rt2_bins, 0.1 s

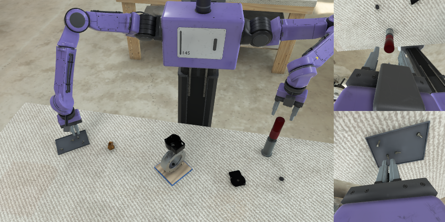R 381 -564 40, -5 -2 -100, 49 -87 -1, 9. L 384 333 259, 0 0 -100, -35 -94 0, 56. Camera 1136 -6 1008, -69 -10 -72, -12 99 -3

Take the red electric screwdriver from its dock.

0 128 128 128 128 128 128 229 128 128 127 128 128 128 102
